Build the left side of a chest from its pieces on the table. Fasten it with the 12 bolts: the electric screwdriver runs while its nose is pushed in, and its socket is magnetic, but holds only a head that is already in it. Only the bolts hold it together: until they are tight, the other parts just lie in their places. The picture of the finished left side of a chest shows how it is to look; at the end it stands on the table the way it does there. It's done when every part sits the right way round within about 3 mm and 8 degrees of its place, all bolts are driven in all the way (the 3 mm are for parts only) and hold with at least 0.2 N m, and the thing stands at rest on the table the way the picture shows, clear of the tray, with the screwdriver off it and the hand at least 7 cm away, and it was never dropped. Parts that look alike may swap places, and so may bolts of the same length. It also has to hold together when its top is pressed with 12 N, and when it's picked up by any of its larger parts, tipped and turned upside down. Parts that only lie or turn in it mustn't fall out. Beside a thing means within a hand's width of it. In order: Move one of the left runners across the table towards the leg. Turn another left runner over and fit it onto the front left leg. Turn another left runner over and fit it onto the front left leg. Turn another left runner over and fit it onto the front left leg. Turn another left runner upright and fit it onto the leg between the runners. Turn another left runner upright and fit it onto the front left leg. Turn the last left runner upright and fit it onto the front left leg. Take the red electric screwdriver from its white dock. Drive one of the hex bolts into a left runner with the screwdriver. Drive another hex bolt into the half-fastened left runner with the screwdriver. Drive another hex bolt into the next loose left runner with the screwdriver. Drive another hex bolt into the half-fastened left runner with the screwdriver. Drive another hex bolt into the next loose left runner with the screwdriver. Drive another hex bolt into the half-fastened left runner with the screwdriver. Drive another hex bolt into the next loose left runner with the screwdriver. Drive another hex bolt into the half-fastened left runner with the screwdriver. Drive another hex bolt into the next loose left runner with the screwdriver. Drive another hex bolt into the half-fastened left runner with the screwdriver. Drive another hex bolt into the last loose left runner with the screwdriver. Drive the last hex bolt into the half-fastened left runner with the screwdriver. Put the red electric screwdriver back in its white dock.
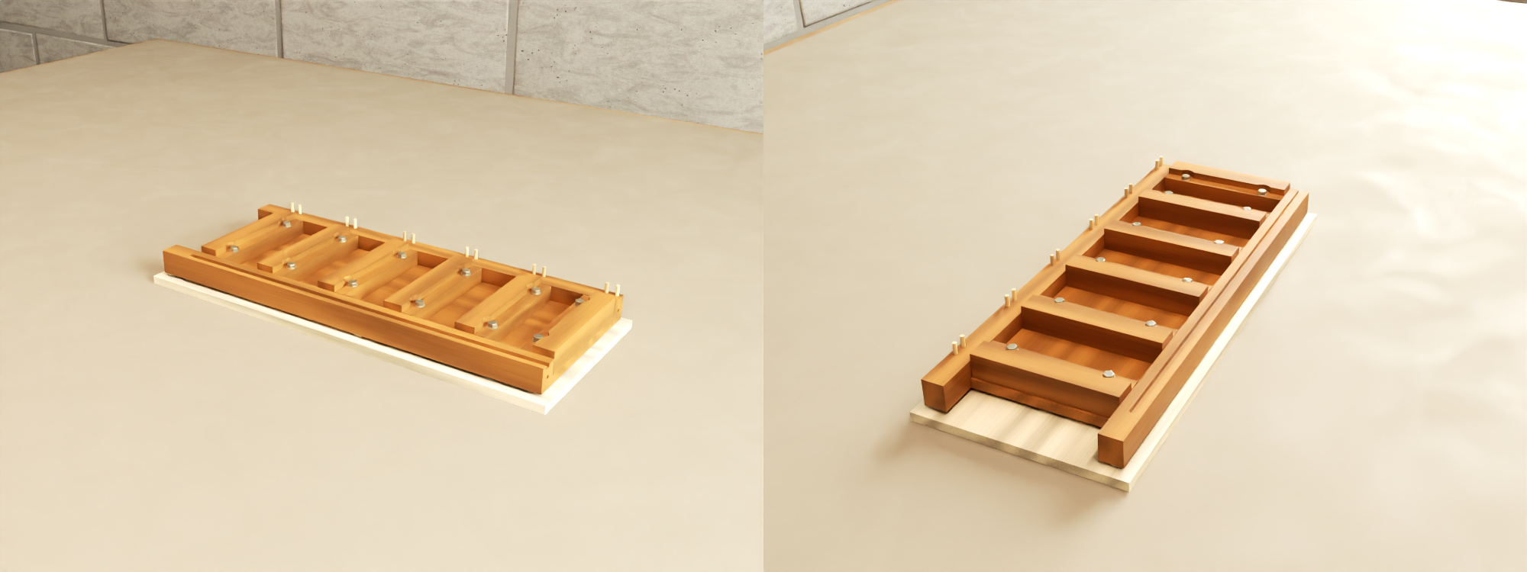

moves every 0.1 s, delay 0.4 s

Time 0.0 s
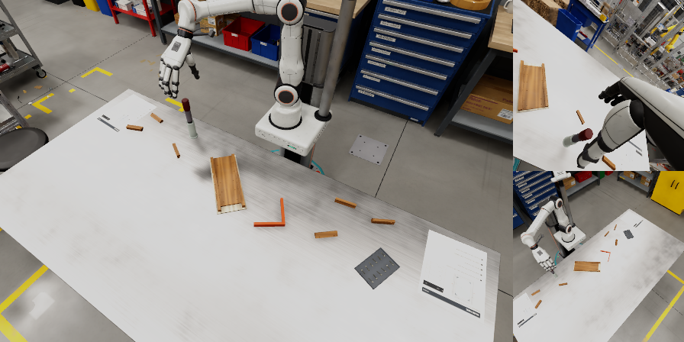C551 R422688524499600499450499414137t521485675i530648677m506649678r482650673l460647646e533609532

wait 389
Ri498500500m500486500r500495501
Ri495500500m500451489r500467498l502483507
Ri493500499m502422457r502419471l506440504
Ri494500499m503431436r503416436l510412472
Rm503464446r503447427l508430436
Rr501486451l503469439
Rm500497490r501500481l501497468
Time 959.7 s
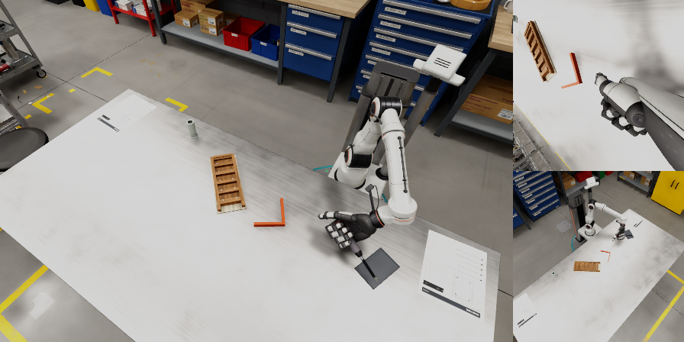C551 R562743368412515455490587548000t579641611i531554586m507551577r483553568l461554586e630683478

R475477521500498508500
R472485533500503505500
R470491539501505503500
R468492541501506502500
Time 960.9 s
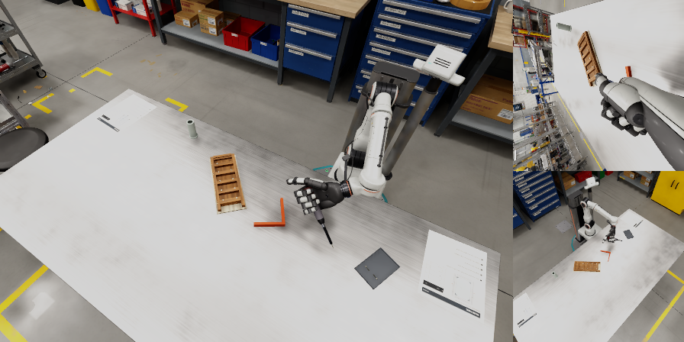C551 R531719395412490454463577553000t579641611i531554586m507551577r483553567l461554586e633682500

R469482538508506507500
R467483539509506507500
R467483537509506507500
R466482535510506506500
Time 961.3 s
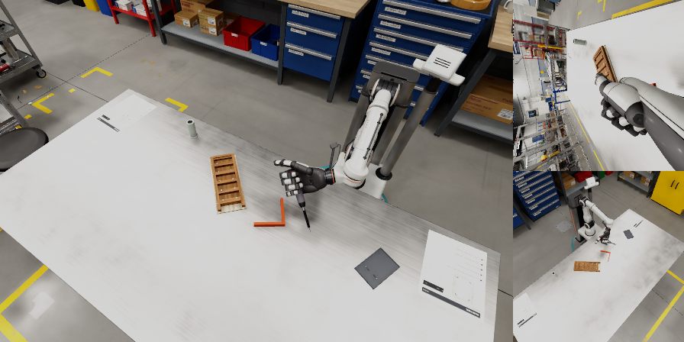C551 R517712412410484460460569561000t579641611i531554586m507551577r483553568l461554586e636682504

R466483534511506505500
R465485534512507505500
R464487535511508504500
R465489536509508503500
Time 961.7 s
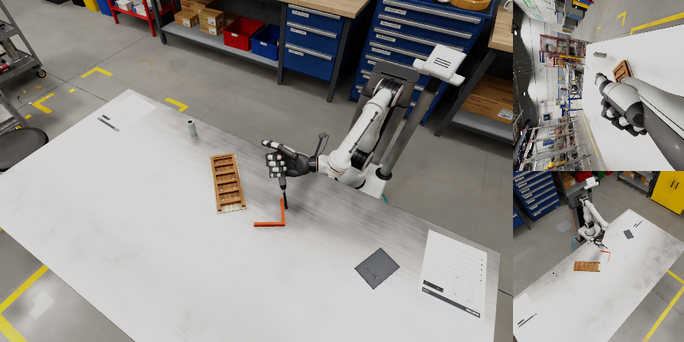C551 R503704428410478463457554572000t579641611i531554586m507551577r483553567l461554586e639683504

R467492538507508501500
R468495540505509500500
R469496540504510500500
R469498539504510500500
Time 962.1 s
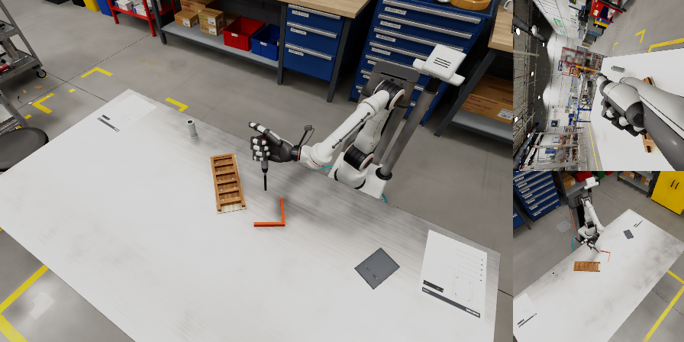C551 R488697443409477466460536584000t579641611i531554586m507551577r483553567l461554586e638682499

R468497538504509500500
R467496538504509500500
R469495525507505500500
R472495508512500499500
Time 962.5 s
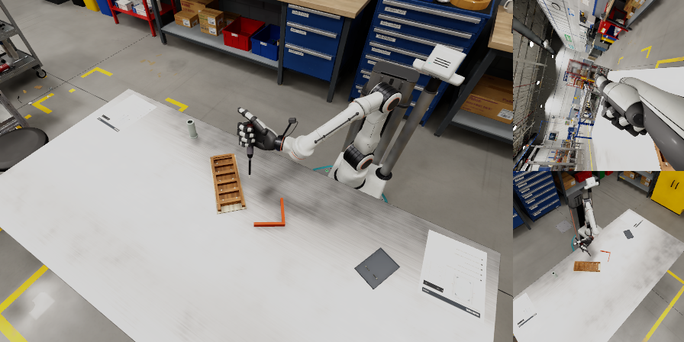C551 R473695460406478475469527591000t579641611i531554586m507551577r483553567l461554586e632681494

R478498494515497498500
R484502486515495498500
R488508484513495497500
R490513486511496496500
